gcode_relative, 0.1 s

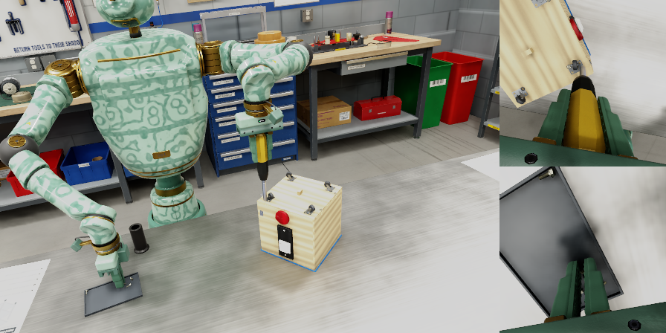R 489 -173 16, 0 0 -100, -99 11 0, 6. L 494 265 317, -1 0 -100, 1 -100 0, 28. Base. Camera 1318 51 730, -87 19 -46, 26 96 -9

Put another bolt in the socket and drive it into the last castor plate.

T1 G91 G1 X-0.6 Y-1.0 Z0.3 A0.2 B0.0 C3.1 S6.5
T2 G91 G1 X0.0 Y0.0 Z0.0 A0.0 B0.0 C0.0 S0.0
